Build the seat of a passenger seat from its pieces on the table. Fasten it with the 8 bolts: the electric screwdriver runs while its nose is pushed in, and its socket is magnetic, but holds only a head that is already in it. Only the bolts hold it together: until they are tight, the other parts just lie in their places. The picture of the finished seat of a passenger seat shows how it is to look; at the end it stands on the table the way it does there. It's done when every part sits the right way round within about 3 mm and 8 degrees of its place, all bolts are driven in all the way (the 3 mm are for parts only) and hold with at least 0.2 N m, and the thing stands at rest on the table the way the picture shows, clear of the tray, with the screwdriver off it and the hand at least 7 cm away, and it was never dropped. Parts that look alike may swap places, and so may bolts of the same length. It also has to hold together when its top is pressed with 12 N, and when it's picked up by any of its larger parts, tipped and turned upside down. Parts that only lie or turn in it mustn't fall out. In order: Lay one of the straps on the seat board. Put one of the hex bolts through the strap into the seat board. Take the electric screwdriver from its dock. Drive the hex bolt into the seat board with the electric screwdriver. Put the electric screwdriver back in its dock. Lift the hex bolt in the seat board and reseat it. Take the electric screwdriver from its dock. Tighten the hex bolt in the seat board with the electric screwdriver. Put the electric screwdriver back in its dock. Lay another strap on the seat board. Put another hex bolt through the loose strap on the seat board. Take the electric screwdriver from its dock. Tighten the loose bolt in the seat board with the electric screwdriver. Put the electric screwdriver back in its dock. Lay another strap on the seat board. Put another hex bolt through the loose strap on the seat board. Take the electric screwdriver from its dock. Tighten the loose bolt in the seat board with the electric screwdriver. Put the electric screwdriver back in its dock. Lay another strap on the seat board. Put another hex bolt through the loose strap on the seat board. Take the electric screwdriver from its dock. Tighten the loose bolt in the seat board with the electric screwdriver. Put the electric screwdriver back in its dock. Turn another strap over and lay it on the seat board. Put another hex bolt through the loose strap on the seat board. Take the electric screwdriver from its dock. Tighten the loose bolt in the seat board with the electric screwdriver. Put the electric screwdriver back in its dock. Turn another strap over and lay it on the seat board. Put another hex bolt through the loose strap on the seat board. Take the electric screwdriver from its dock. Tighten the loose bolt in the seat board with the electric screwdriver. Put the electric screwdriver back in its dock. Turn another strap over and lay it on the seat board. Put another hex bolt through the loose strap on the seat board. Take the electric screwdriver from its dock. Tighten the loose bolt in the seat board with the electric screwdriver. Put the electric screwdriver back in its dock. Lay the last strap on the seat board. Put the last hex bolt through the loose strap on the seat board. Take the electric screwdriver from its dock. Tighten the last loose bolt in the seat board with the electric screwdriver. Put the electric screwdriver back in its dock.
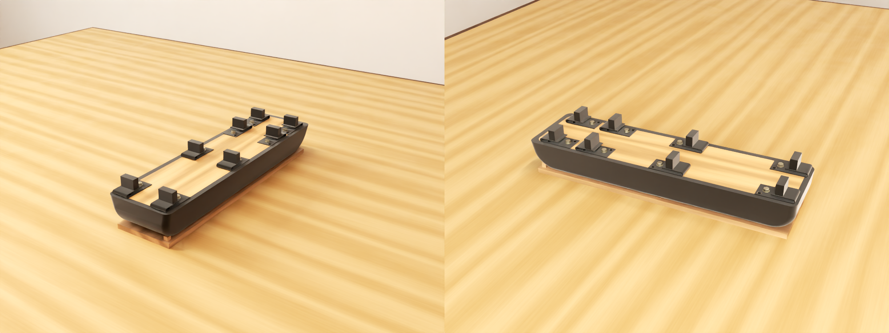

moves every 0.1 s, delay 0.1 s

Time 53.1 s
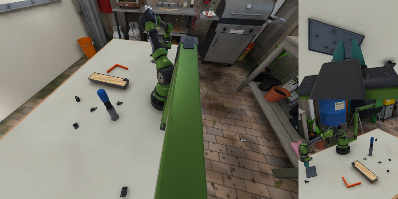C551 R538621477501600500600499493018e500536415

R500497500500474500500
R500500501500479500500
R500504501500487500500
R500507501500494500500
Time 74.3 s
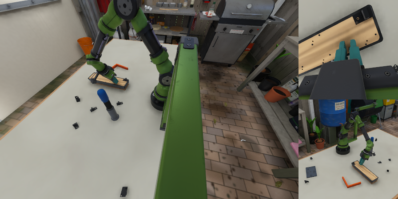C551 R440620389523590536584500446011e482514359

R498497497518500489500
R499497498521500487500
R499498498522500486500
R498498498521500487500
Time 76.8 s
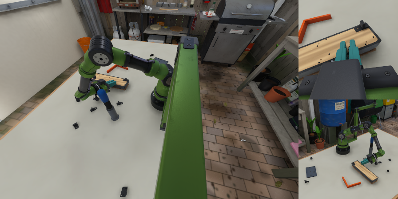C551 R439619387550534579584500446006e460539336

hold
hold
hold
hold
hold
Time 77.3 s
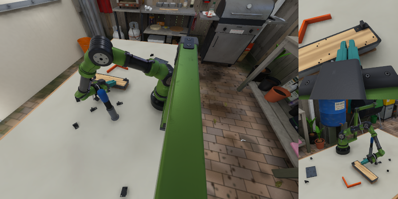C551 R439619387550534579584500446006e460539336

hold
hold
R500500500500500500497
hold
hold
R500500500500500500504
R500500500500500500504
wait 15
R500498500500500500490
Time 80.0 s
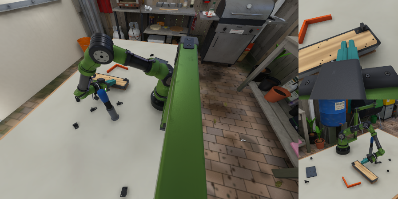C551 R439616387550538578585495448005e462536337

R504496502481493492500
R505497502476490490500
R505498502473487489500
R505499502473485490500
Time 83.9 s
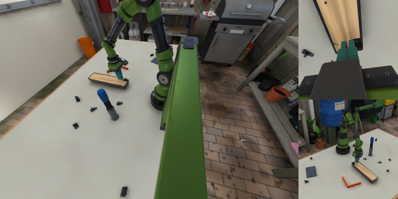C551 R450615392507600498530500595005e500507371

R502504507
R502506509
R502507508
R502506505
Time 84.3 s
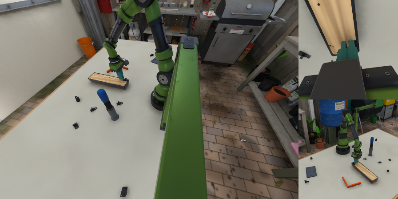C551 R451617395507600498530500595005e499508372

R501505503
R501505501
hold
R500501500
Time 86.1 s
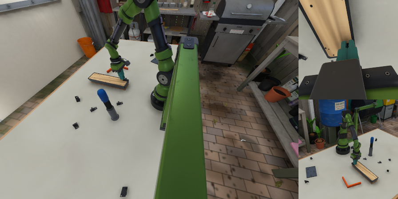C551 R451619397507600498530500595005e498508374

hold
R500501500
R500501500
hold
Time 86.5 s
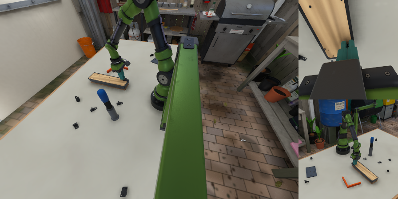C551 R452620397507600498530500595005e498508374

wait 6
R500501499
R500502498
R500503499
hold
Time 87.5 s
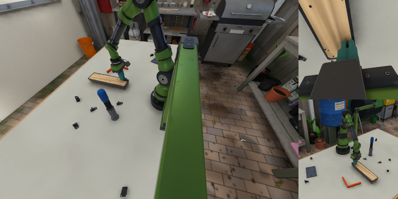C551 R451621397507600498530500595005e497509374

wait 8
R500500501
R500499501
hold
R500500501
R500501501
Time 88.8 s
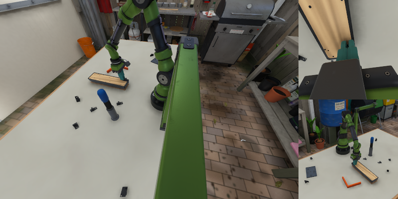C551 R451620397507600498530500595005e497509374

hold
R500502500
hold
hold
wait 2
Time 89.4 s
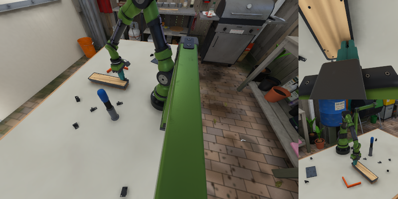C551 R451621397507600498530500595005e497509374

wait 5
R500500500
hold
R500500499
hold
hold
hold
R500501500
hold
R500501500
hold
hold
hold
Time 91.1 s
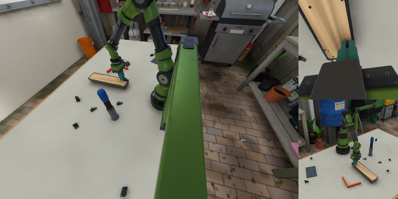C551 R451621397507600498530500595005e497509374

hold
hold
R500501500500500500514
R500501500500500500508
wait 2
R500500500
R500497500
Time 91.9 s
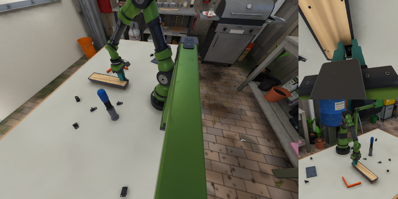C551 R451621397507600498530500595014e497509374

R499493500
R495487500
R492483501500500502500
R493485501
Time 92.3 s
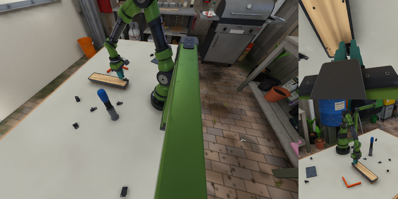C551 R450617397507600498530500595013e498508373

R495489501500500501500
R497494501
hold
hold
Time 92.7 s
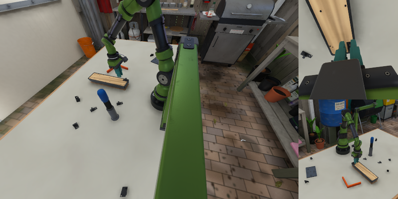C551 R448613397505600498530500595013e500507372

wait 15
R500500500500500500540
R500499498500499500540
R502497495500498500540
R505494490500496501540
R508491483500494501536
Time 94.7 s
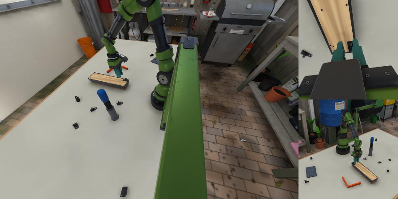C551 R449612396505600498528500596028e501507371

R509485473500492501500
R511480463500490502500
R512478458499488502500
R513478457499487501500
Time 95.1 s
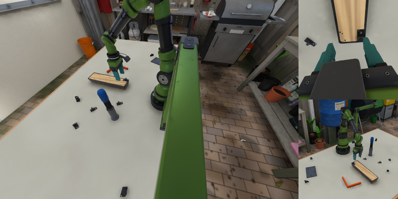C551 R452606385503600499517500599064e510503363

R514478457499487502500
R514479457499487502500
R513480456500486501500
R512480454500486501500e530503480
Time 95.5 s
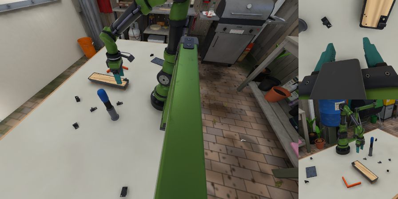C551 R459595364500600499495501600064e528502350

R512481454499486502500
R513482456499486502500
R513484458500487502500
R512487460500488502500
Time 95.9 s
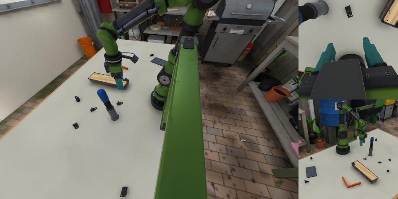C551 R464588347497600499476501597064e538503344

R508490467500490501500
R503492474499493501500
R498495483499496500500
R495499491
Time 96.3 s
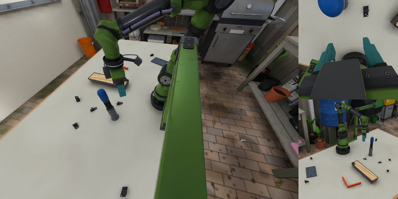C551 R467584332495600499462499592064e544505343

R495500497
hold
hold
R500500500
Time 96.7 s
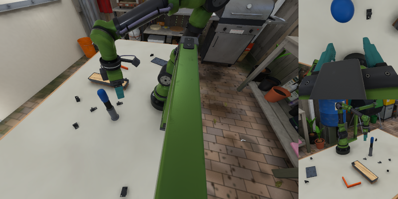C551 R465583330495600498461500592064e542504344

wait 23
R497502499
R494505498
R488510496
R481514493
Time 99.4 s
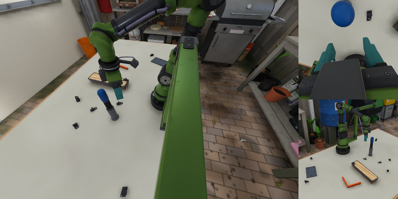C551 R464585329496600498461500592064e540504345

R478515492
R478514492
R479510492
R481507493
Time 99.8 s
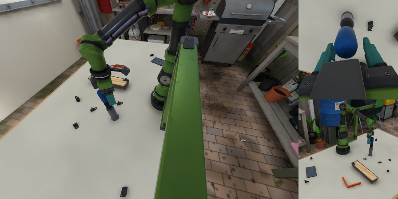C551 R454591326496600498461500592064e526502349

R486505494
R490503495
R495501497
hold
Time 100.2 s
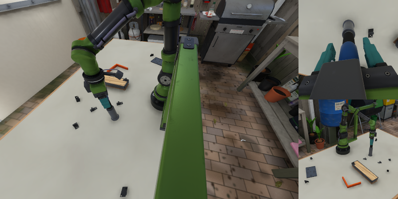C551 R449593323496600498461500592064e516502353

hold
R500500500500499500460
R500500500500499500460
R500500500500500500460
R500500500500500500460
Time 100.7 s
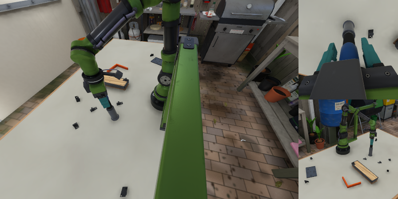C551 R448593323495600498460500592050e515502353

R500500500500500500460
R501500499500500500490
R501500500500500500490
R500500500500500500490
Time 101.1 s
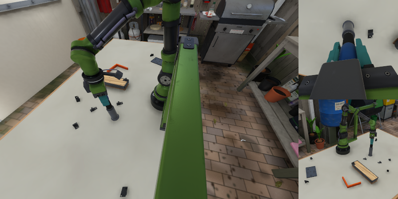C551 R448593323495600499460499592035e515502353

hold
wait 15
R501499500
R501495500
R501489500
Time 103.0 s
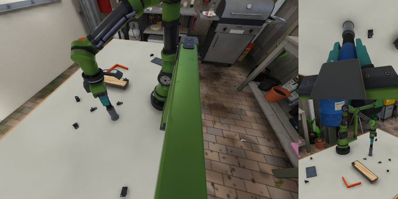C551 R448593323495600498460499592035e516502353

R500480500
R499472500
R499468500
R499467500
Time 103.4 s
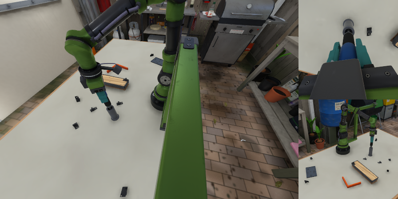C551 R449585323495600498460500592035e520502351

R500464499
R500463500
R499469506
R497479514
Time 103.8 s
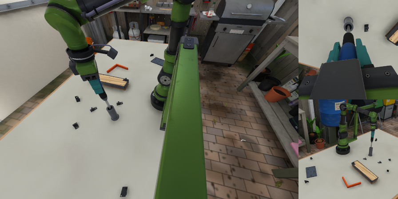C551 R449570323495600499460499592035e524501350

R495490525
R493498535
R493502543
R493503548
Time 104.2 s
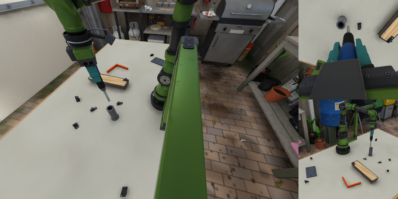C551 R447564334495600498460500592035e526502350

R495503550
R499503550
R504504551
R509506552
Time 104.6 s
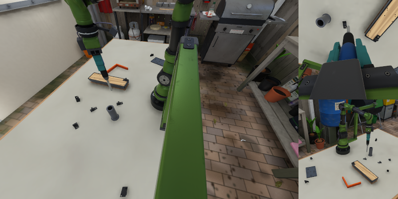C551 R445566355495600498460500592035e525501351

R512508552
R514510550
R514512546
R513512541
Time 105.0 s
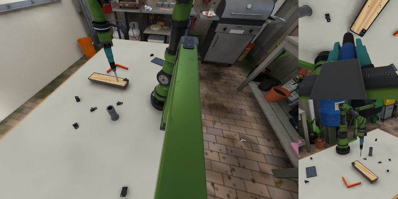C551 R451571380495600498460500592035e525501352

R511511531
R508510521
R504509511
R501507503
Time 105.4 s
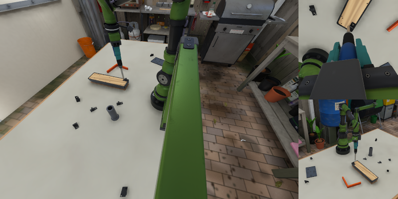C551 R455576392495600498460500592035e523501354

R500504501
hold
R500499500
hold
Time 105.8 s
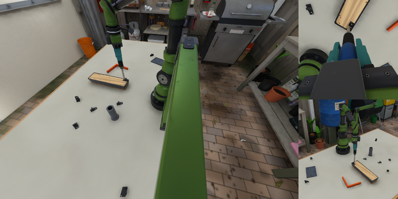C551 R455577393495600499460499592035e523501355

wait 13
R499500502
R497501506
R496502507
R496503507
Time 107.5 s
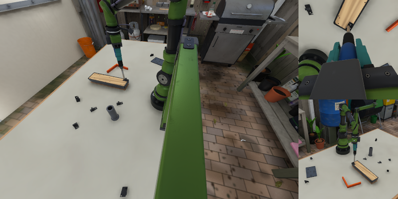C551 R455578394496600499460500592035e522501355

R497504505
R499503502
R500503500
R500503500
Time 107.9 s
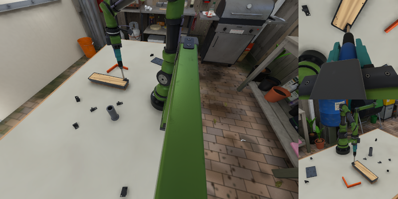C551 R454580396496600499460499592035e520501357

hold
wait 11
R500500499
R500501499
R500502499
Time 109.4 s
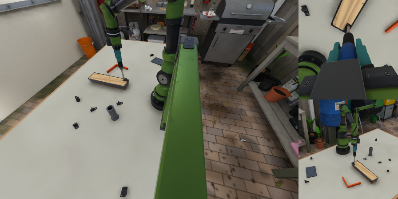C551 R454581396495600499460499592035e520501357

R500502500
hold
hold
hold
